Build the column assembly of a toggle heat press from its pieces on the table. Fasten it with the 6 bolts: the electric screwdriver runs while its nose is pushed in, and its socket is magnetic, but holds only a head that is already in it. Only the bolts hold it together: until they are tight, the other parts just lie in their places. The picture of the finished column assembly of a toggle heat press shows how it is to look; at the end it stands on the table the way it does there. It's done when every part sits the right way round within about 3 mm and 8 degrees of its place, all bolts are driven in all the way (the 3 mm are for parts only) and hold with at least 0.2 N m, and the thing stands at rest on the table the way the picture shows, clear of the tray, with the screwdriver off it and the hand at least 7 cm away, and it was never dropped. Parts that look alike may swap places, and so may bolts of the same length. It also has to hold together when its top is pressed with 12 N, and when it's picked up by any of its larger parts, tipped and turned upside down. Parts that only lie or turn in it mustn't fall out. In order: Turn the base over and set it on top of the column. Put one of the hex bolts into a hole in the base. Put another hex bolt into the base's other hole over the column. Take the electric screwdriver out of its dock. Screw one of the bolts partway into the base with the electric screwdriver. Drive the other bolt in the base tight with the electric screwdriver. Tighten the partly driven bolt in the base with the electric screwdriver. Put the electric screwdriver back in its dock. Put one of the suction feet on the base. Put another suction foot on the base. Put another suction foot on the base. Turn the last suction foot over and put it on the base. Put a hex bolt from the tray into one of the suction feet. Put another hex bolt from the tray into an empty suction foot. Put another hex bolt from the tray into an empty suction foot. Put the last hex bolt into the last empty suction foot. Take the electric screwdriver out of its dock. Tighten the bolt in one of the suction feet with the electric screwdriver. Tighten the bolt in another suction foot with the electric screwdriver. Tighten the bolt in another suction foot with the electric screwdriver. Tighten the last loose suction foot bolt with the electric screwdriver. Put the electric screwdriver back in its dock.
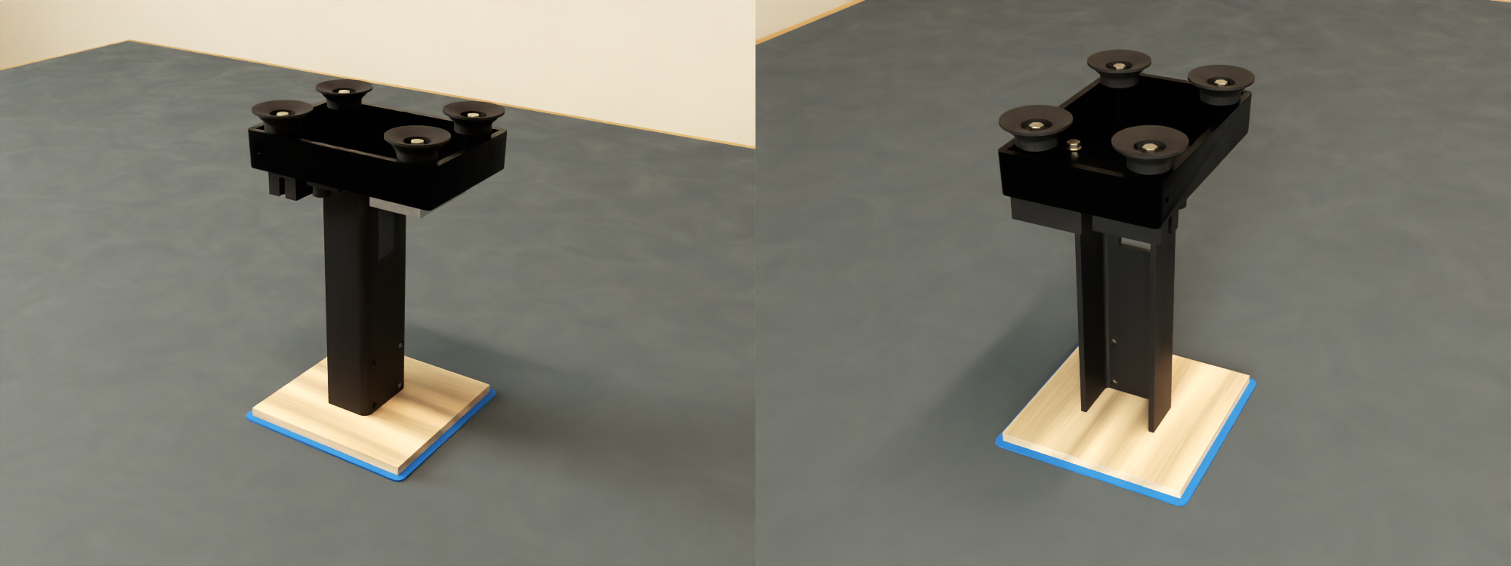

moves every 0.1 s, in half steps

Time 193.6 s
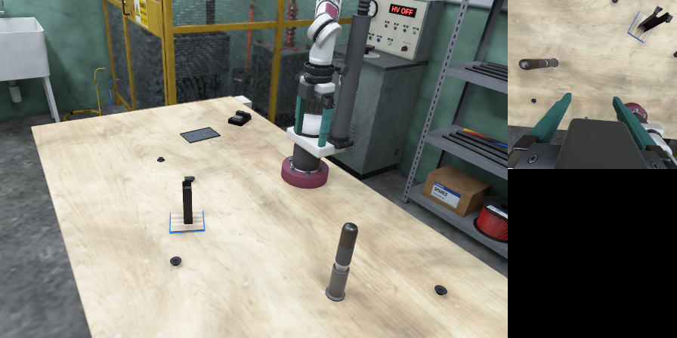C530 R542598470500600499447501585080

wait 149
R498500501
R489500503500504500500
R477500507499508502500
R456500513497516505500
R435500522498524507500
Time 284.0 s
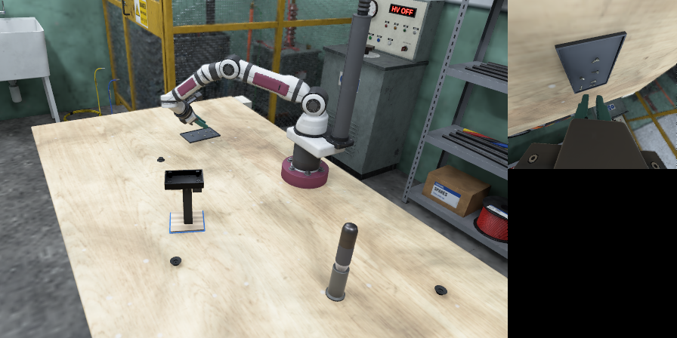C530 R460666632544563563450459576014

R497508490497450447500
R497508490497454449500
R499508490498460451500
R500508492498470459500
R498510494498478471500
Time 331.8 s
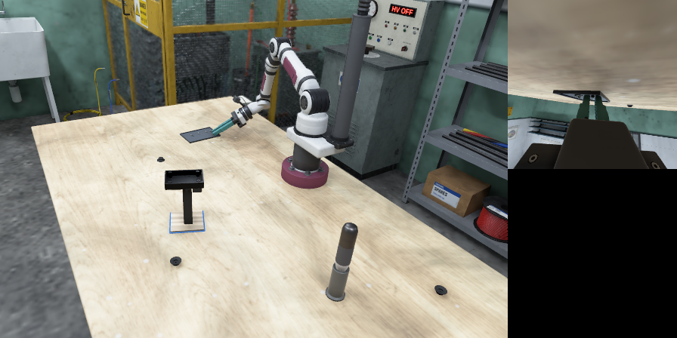C530 R468676634418552478526500403009

hold
R500502500500500500497
hold
hold
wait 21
R500494500
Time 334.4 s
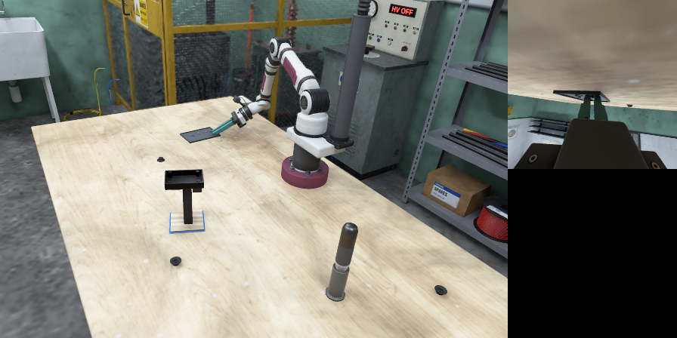C530 R468676634417552478526500403006

R499478498499502498500
R494466493494504495500
R485474484486512489500
R474484470478520482500
R463486455470530471500
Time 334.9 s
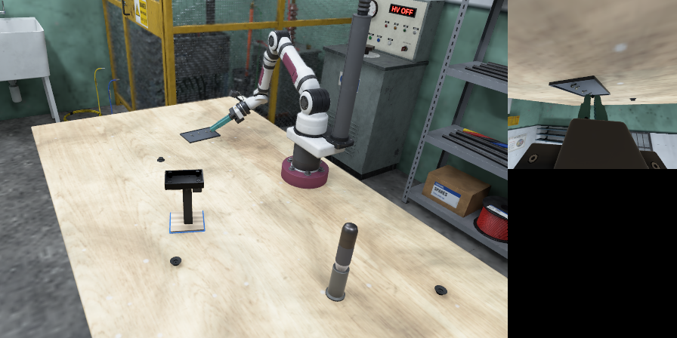C530 R465670630420557480517489402006

R456484444465538467500
R454482439465542467500
R455482432467546468500
R458480429470548471500
R460480429472550475500
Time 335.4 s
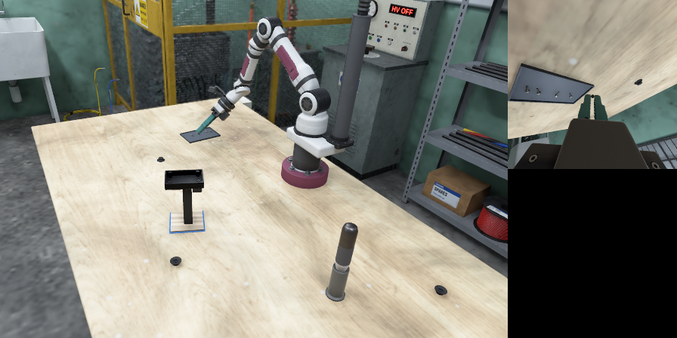C530 R453665613434574489471462412006

R464478427475550478500
R465476427477550480500
R469476426478552484500
R471476425479554487500
R474476422483556491500
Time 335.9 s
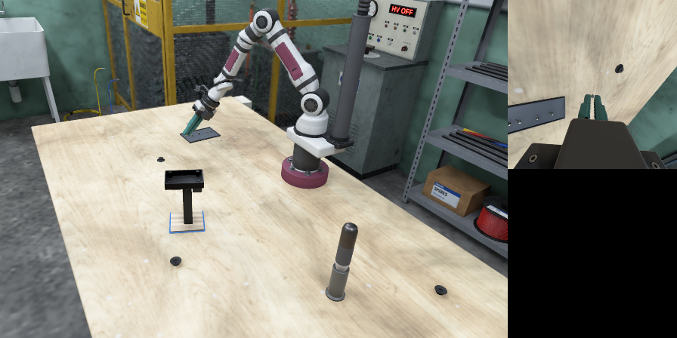C530 R444660594445584502429455446006

R478476419484556494500
R482478418483558499500
R483480417482558501500
R487480416482560503500
R492478417483560505500
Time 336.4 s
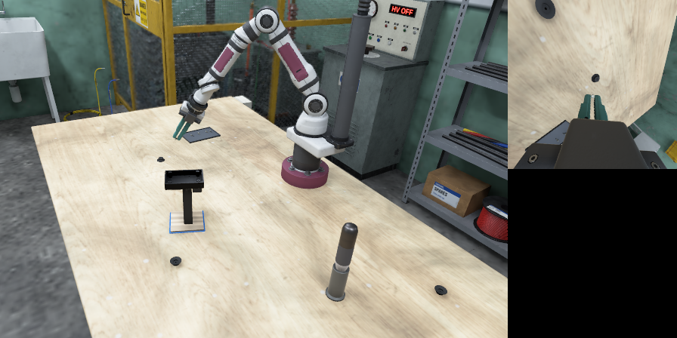C530 R439654574451586515413452492006

R494476416484562509500
R497478415483562512500
R500478416481564514500
R502480418480566516500
R506480417480566518500
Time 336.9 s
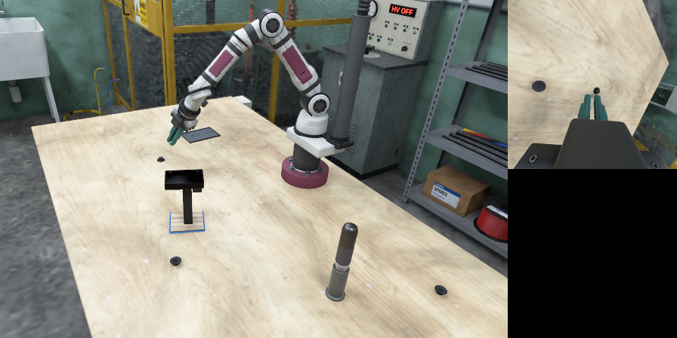C530 R439647550457585530434447553006

R511478417479566519500
R515476418477568521500
R519476419478572523500
R521476416476574524500
R523478418474574525500
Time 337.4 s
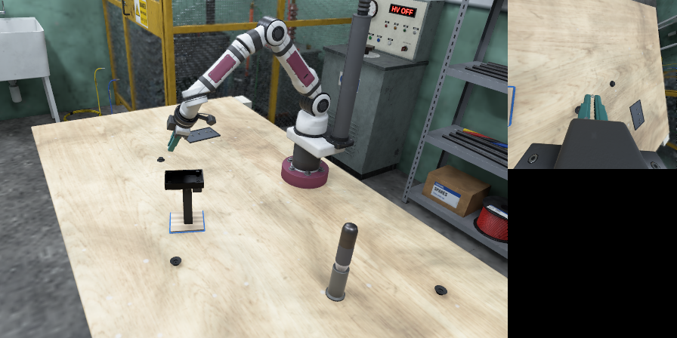C530 R443641528463584540492454588006

R528478419474576525500
R532478419474578525500
R534480419474578525500
R538480420473580523500
R541480423473584523500
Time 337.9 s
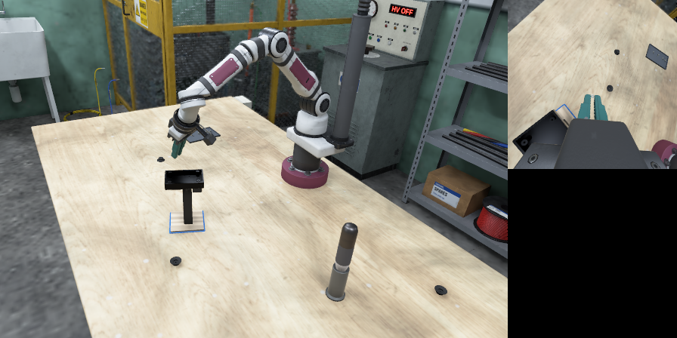C530 R453634506475587543562480576006

R543482427475582520500
R544482432478578517500
R540488444481566512500
R528500460486548508500
R516512476493530504500
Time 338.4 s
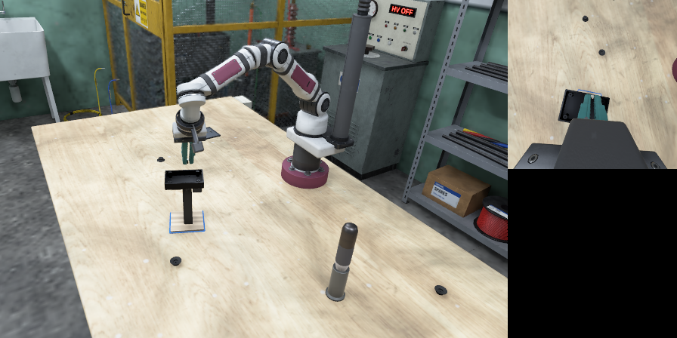C530 R464631489489591539597501524006

R505522490496516501500
R499524498
R498516501
hold
hold
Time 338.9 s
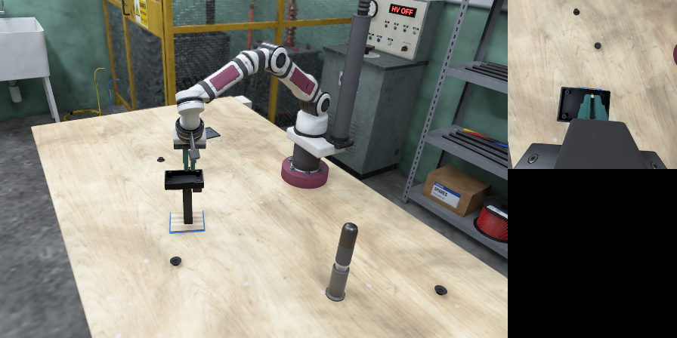C530 R465635488491592538598502517006

hold
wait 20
R499502502
R497508505
R498514507
R499520504
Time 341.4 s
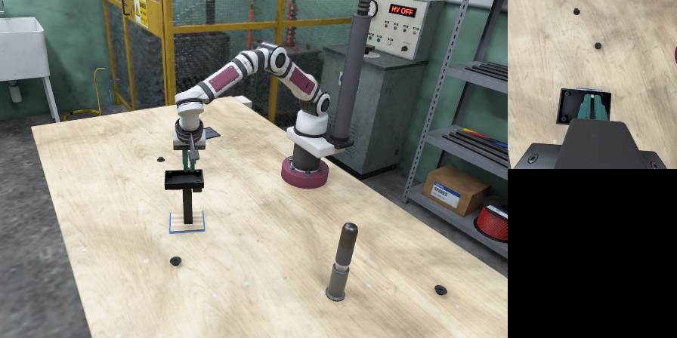C530 R464636489491592538598502518006

R500520500
R500516500
R500508500
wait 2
R500500500
hold
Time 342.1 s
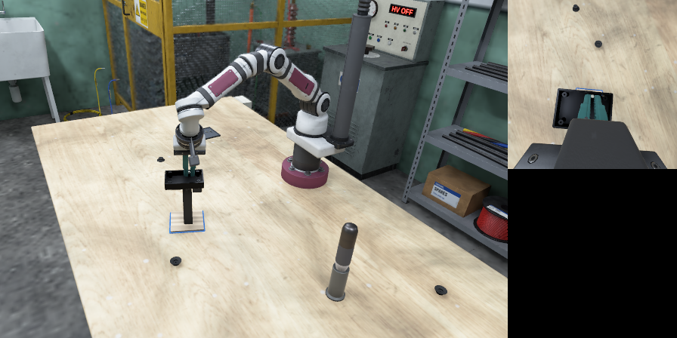C530 R464640489491592538598502518006

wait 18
R499502498501502498500
R499504498505504494500
R500506500505504494500
R500508500
hold
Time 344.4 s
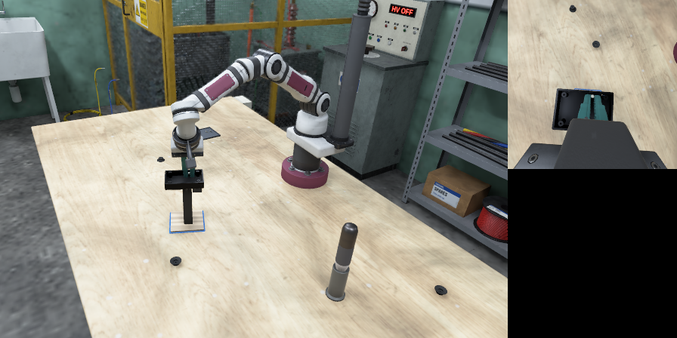C530 R464641489495591540599499515006

hold
hold
hold
hold
hold
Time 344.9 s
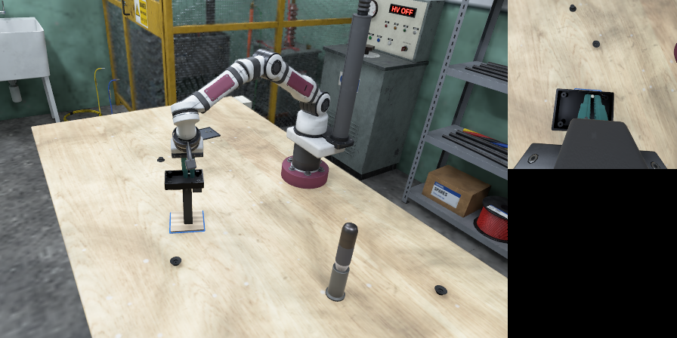C530 R464641489495591540599499515006

hold
hold
hold
hold
hold
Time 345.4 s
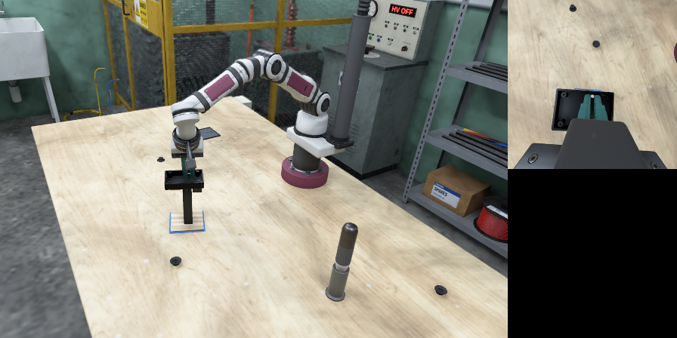C530 R464641489495591540599499515006

hold
hold
hold
hold
hold
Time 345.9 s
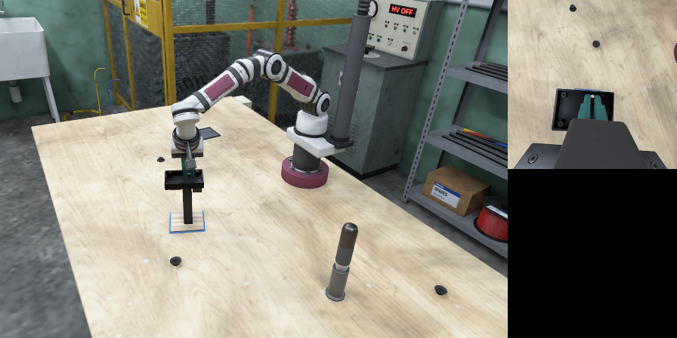C530 R464641489495591540599499515006

hold
hold
hold
hold
hold
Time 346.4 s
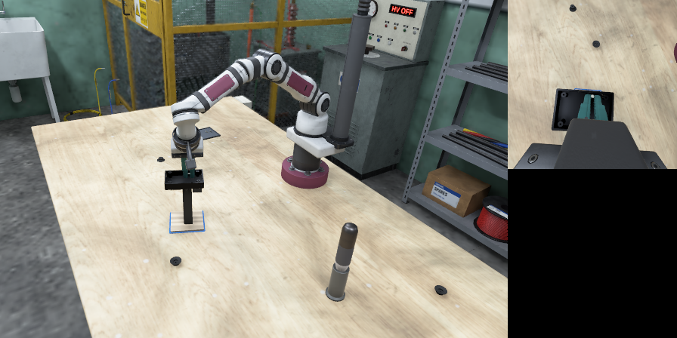C530 R464641489495591540599499515006

hold
hold
hold
R500500500502500501500
R502500499506496505500
R502500499506496505500
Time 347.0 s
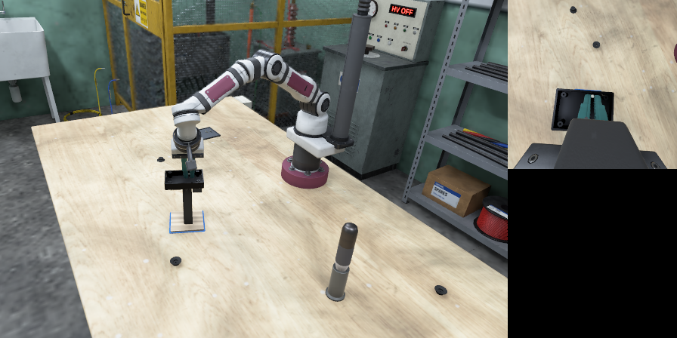C530 R464641489493591542599500516006

R502500499503498503500
R500500500
hold
hold
hold
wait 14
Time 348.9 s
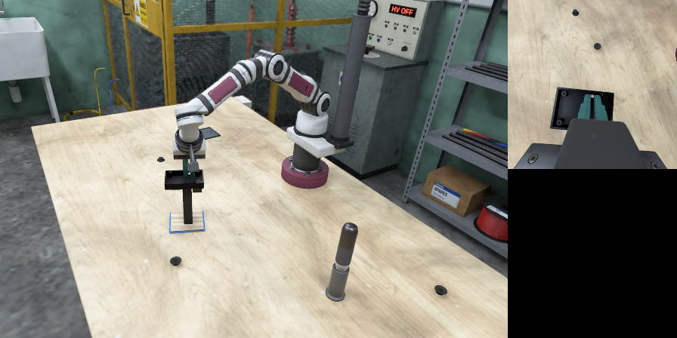C530 R464641489492590543598501517006

R500500500500500500505
hold
hold
hold
hold
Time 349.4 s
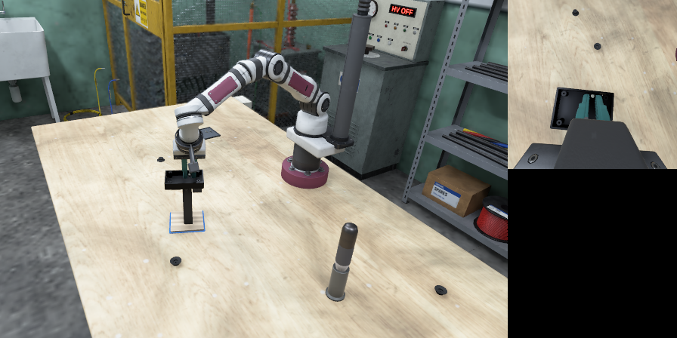C530 R464641489492590543598501517011

hold
hold
hold
hold
hold
